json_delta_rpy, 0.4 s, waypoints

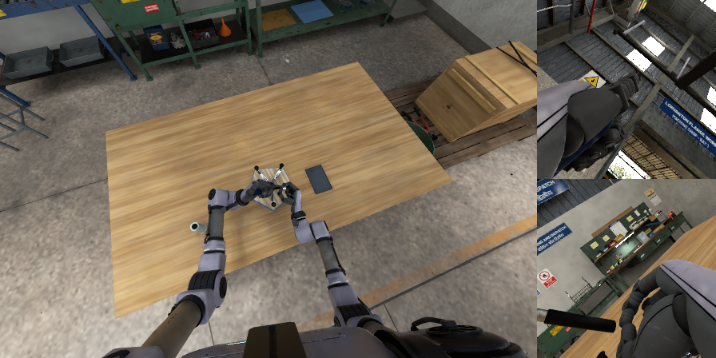R 466 -90 125, 69 71 -13, 72 -67 17, 0, tips 15 42 108, 21 50 109, 5 45 63, -12 43 56, -28 40 51. L 366 -38 306, -61 -72 33, -70 30 -65, 0, tips 66 -94 79, 21 -40 73, 5 -39 72, -11 -36 70, -28 -44 73. Base. Camera 215 -7 890, 36 -4 -93, -12 -99 0

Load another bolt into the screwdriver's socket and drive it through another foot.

{"right": {"position": {"x": -1.6, "y": 2.5, "z": 1.2}, "thumb": {"thumb_x": 1.2, "thumb_y": 5.5, "thumb_z": -2.7}, "index": {"index_x": -0.8, "index_y": -5.0, "index_z": -3.2}, "middle": {"middle_x": 0.0, "middle_y": 0.0, "middle_z": 0.6}, "ring": {"ring_x": 0.1, "ring_y": 0.0, "ring_z": -0.1}, "little": {"little_x": 0.2, "little_y": 0.1, "little_z": -0.1}}, "left": {"position": {"x": 0.0, "y": -0.1, "z": 0.5}, "rotation": {"roll": 0.1, "pitch": -0.3, "yaw": 0.0}, "thumb": {"thumb_x": -1.8, "thumb_y": -0.9, "thumb_z": 0.1}, "index": {"index_x": 0.1, "index_y": -1.2, "index_z": -3.6}, "middle": {"middle_x": 0.0, "middle_y": -1.8, "middle_z": -5.3}, "ring": {"ring_x": -0.1, "ring_y": -2.2, "ring_z": -4.9}, "little": {"little_x": -0.2, "little_y": 0.2, "little_z": -1.5}}, "base": {"forward": -0.1, "left": -0.2, "turn_left": 0.0}}
